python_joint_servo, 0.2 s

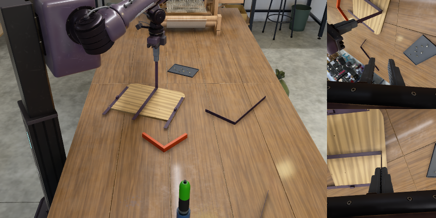R joints 109 -12 -122 76 -59 26 -129, 469 99 938, 0 0 -100, 77 63 0, 1. L joints 92 52 -98 65 -72 47 79, 575 263 1014, 0 -71 -71, 49 61 -62, 25. Torso joints 753. Base. Camera -245 -1170 1655, 42 71 -57, 86 -51 0
right.servo_j([1.903, -0.203, -2.121, 1.329, -1.032, 0.454, -2.260])
right.gripper.move(0.001)
left.servo_j([1.612, 0.909, -1.702, 1.137, -1.249, 0.818, 1.387])
left.gripper.move(0.025)
torso.move(0.753)
base.move(0.000, 0.000, 0.000)

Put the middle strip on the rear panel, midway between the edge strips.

right.servo_j([1.900, -0.205, -2.125, 1.324, -1.031, 0.455, -2.263])
right.gripper.move(0.000)
